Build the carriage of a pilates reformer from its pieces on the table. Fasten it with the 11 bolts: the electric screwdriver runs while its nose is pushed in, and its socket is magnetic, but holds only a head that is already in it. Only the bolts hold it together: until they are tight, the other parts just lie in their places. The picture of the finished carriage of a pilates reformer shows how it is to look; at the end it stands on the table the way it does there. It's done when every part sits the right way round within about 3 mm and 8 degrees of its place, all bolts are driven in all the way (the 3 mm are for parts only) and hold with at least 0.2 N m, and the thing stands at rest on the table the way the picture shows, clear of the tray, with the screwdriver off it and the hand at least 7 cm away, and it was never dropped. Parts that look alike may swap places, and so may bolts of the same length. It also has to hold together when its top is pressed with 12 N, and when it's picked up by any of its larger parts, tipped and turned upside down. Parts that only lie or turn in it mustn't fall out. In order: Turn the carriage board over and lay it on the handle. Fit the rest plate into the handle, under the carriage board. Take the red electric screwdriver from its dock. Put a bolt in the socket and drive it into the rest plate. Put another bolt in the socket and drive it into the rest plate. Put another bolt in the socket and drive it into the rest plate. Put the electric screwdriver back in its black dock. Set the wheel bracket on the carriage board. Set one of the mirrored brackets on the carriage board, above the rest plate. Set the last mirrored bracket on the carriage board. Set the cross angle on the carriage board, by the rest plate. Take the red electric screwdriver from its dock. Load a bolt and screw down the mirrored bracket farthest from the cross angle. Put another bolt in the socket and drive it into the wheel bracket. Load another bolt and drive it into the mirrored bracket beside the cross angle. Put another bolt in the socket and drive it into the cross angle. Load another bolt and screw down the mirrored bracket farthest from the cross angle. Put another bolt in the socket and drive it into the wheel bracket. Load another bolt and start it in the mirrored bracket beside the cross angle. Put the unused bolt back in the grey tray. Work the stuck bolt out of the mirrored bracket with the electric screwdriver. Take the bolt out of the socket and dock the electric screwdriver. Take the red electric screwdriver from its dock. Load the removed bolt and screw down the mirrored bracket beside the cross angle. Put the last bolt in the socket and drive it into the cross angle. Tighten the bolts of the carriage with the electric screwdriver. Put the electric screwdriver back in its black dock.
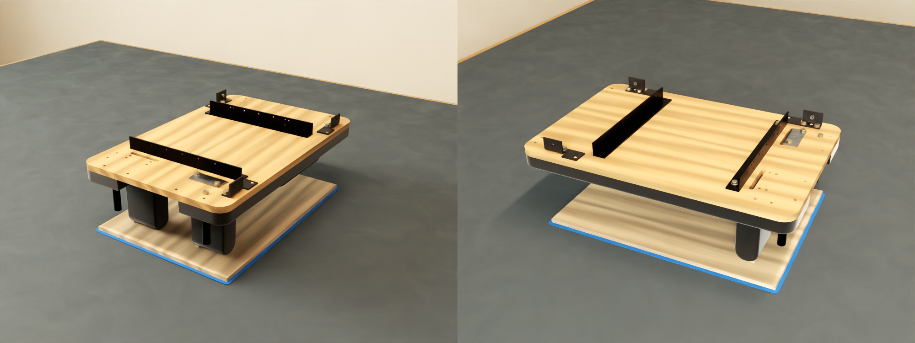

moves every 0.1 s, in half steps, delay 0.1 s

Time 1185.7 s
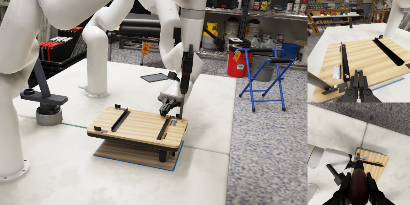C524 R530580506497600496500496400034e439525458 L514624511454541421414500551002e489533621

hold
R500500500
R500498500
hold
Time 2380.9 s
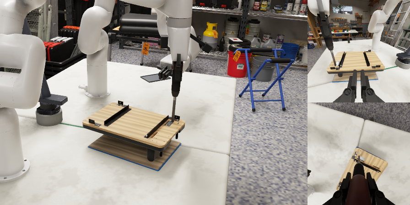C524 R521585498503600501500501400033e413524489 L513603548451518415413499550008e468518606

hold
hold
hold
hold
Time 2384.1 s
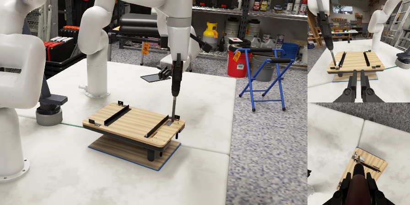C524 R521585498504600500500500400033e413524489 L513603548451518415413499550008e468518606

hold
hold
hold
R500498500
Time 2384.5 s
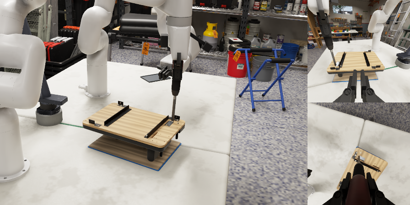C524 R521584498503600501500501400033e413524489 L513603548451518415413499550008e468518606

hold
hold
hold
hold
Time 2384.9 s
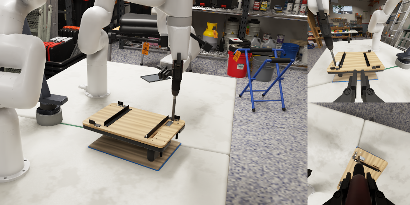C524 R521584498503600500500500400033e413524489 L513603548451518415413499550008e468518606

hold
hold
hold
hold
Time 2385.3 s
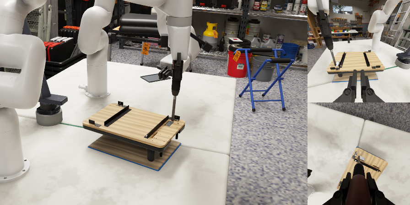C524 R521584498503600500500500400033e413524489 L513603548451518415413499550008e468518606

hold
hold
hold
hold
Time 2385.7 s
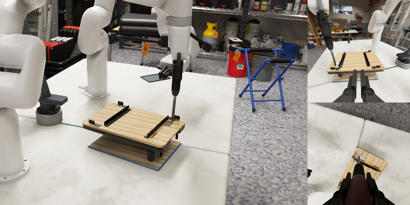C524 R521584498503600500500500400033e413524489 L513603548451518415413499550008e468518606

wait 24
R500496500
R500492500
R500488500
R501486498
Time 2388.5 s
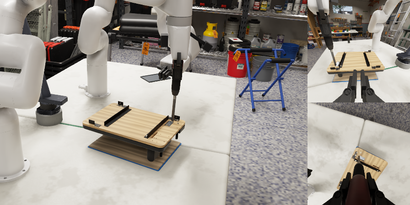C524 R521583498503600500500500400033e413524489 L513603548451518415413499550008e468518606

R501486498
R500488500
R500490500
hold
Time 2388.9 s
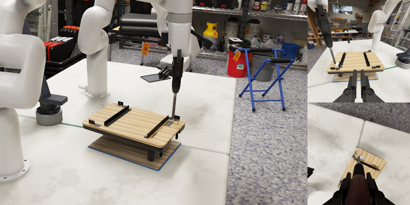C524 R521581498503600500500500400033e414524488 L513603548451518415413499550008e468518606

hold
hold
hold
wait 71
R500496500 L496502495501500498506
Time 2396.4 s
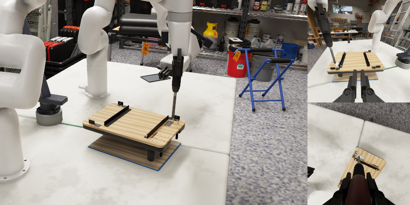C524 R521581498503600500500500400033e414524488 L513603548451518415413499550008e468518606

R501490498 L486504485506500497500
R506484497 L471506470510498494500
R511484493 L454510455515498490500
R514490492 L442516444520498489500
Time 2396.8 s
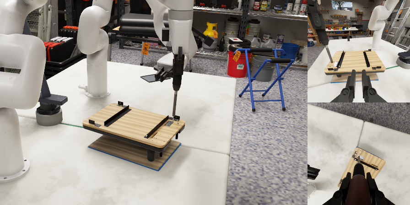C524 R523578497503600500500500400033e415524488 L508604542452526416413499549014e461515606

R514498492 L431516431524498486500
R515504495 L427516426528496484500
R510512494 L423516421529496482500
R507514495 L422516423530494483500
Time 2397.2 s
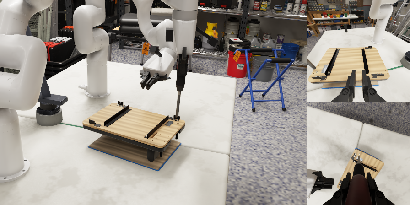C524 R525580496503600500500500400033e418525489 L493608526457546422412499548014e444512608

R504514498 L423516424529494485500
R500510500 L426514423528496484500
L435520433524496486500
L443522442519496488500
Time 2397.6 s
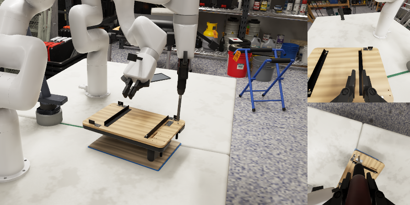C524 R526582496503600500500500400033e418525489 L478611511464564432411499546014e436511609

L458526460514496492500
L475524474508498493500
L491522488
L496516495
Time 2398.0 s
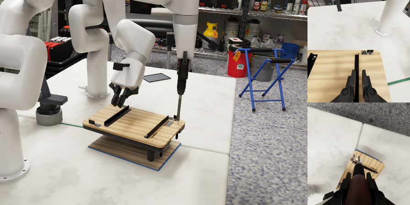C524 R526582496503600500500500400033e418525489 L473617505468570437410499544014e437511606

hold
hold
hold
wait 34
L501506498
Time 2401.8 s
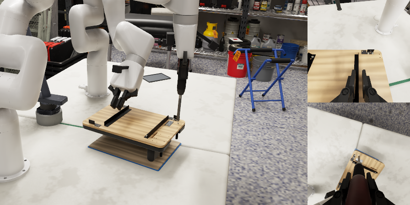C524 R526582496503600500500500400033e418525489 L472617505468570436410500544014e438511606

L501512498
L501520498
L503524499
L503524499
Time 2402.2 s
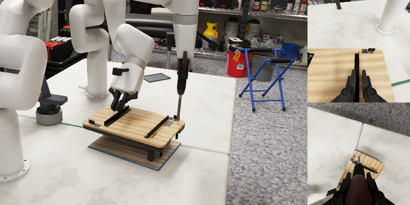C524 R526582496503600500500500400033e418525489 L473622505468570436410499544014e441512603

L501518498
hold
hold
hold
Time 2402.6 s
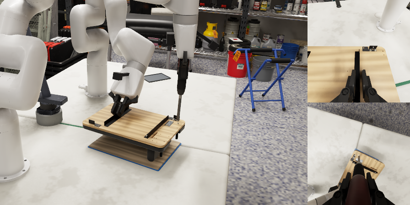C524 R526582496503600500500500400033e418525489 L473623504468570436410500544014e442512601

L500500500502500501486
hold
L500500500500500500500
hold
L502500501
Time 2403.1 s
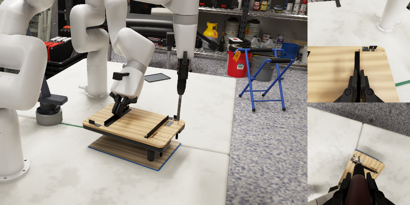C524 R526582496503600500500500400033e418525489 L473623504468570437411499545002e442512601

hold
hold
hold
hold
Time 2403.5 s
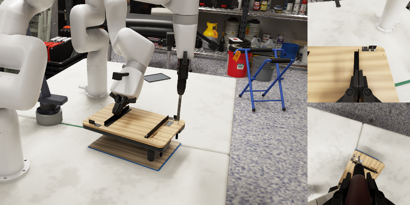C524 R526582496503600500500500400033e418525489 L473623504468570437411499545001e442512601

hold
hold
hold
hold
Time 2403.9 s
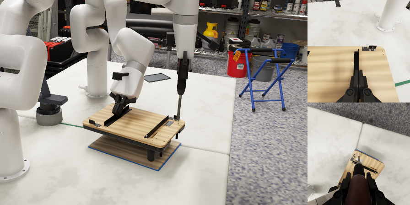C524 R526582496503600500500500400033e418525489 L473623504468570437411499545001e442512602

hold
L504502500501500503500
hold
hold
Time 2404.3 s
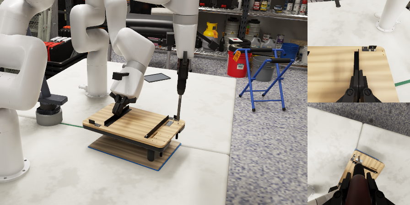C524 R526582496503600500500500400033e418525489 L473623504466570437411498545001e443512601

hold
hold
hold
hold
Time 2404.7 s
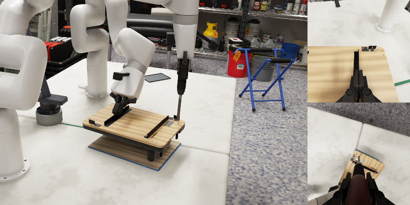C524 R526582496503600500500500400033e418525489 L473623504466570437411498545001e443512601

hold
hold
hold
hold
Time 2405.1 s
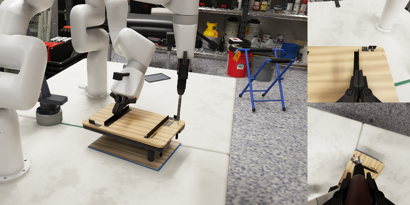C524 R526582496503600500500500400033e418525489 L473623504467570437411498545001e443512601

hold
hold
hold
hold
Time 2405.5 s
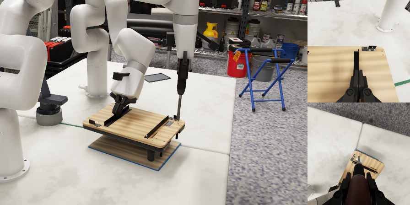C524 R526582496503600500500500400033e418525489 L473623504467570437411498545001e443512601

hold
hold
hold
hold
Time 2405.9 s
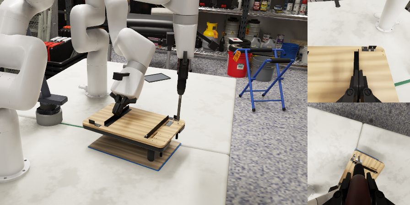C524 R526582496503600500500500400033e418525489 L473623504467570437411498545001e443512601

hold
hold
hold
hold
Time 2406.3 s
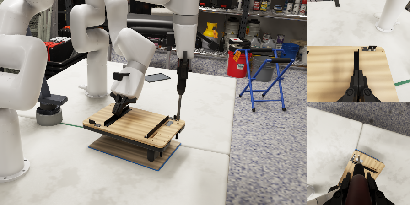C524 R526582496503600500500500400033e418525489 L473623504467570437411498545001e443512601

hold
hold
hold
hold
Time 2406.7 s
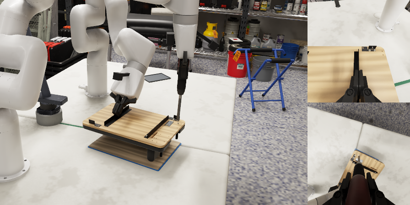C524 R526582496503600500500500400033e418525489 L473623504467570437411498545001e443512601

R500500500
R500504500
R500506500
R502506501 L504500500500498500500
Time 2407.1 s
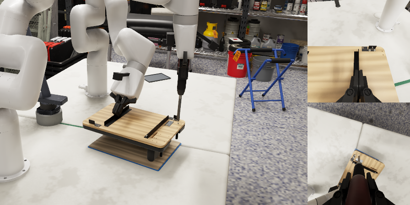C524 R526583496503600500500500400033e418525489 L473624504467570437411498545001e443512601

R502504501
R500506500
R500504500
R500504500
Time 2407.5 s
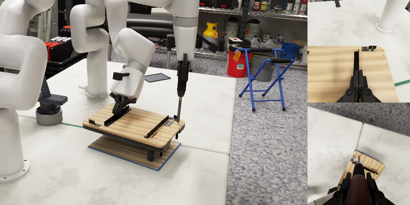C524 R526584496503600500500500400033e418526490 L473623504467570437411498545001e443512601

R500502500
hold
R500500500
hold
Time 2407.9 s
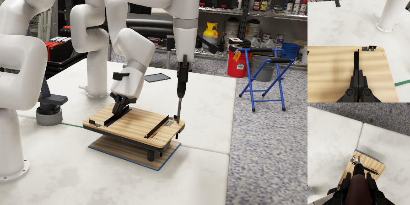C524 R526585496503600500500500400033e418526490 L473623504467570437411498545001e443512601

hold
hold
hold
hold
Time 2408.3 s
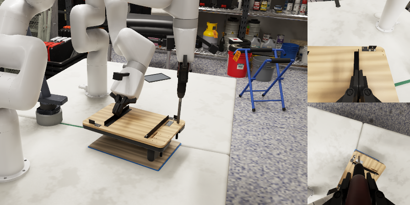C524 R526585496503600500500500400033e418526490 L473623504467570437411498545001e443512601

hold
hold
hold
hold
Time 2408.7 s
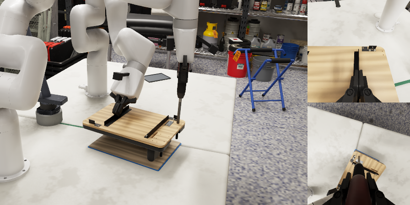C524 R526585496503600500500500400033e418526490 L473623504467570437411498545001e443512601

hold
hold
hold
hold
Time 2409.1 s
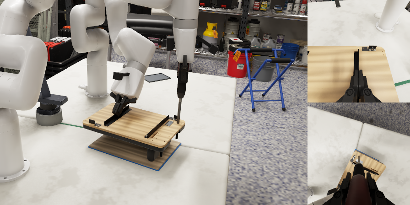C524 R526585496503600500500500400033e418526490 L473623504467570437411498545001e443512601

hold
hold
hold
hold
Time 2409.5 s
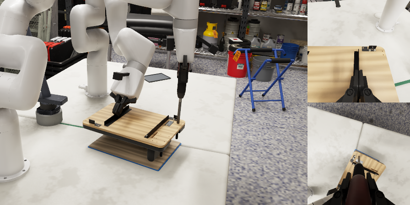C524 R526585496503600500500500400033e418526490 L473623504467570437411498545001e443512601

hold
hold
hold
hold
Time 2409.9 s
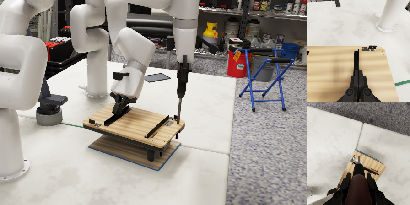C524 R526585496503600500500500400033e418526490 L473623504467570437411498545001e443512601

hold
hold
hold
hold
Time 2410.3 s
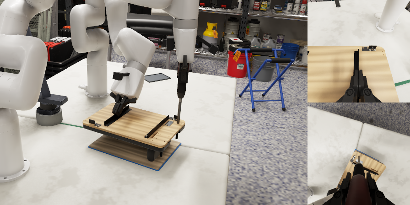C524 R526585496503600500500500400033e418526490 L473623504467570437411498545001e443512601

hold
hold
hold
hold
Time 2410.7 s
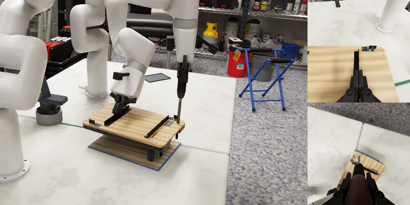C524 R526585496503600500500500400033e418526490 L473623504467570437411498545001e443512601

hold
hold
hold
hold
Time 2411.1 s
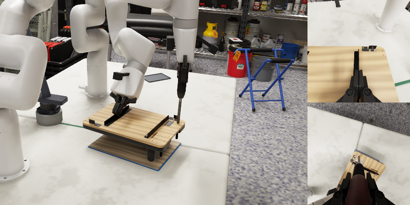C524 R526585496503600500500500400033e418526490 L473623504467570437411498545001e443512601

hold
hold
hold
hold
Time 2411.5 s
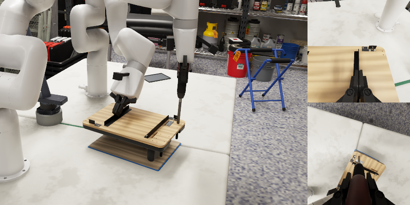C524 R526585496503600500500500400033e418526490 L473623504467570437411498545001e443512601

hold
hold
hold
hold
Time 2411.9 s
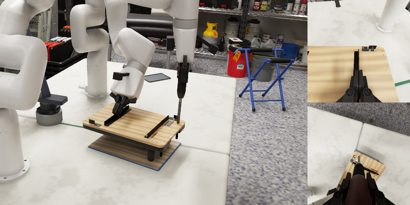C524 R526585496503600500500500400033e418526490 L473623504467570437411498545001e443512601

hold
hold
hold
hold
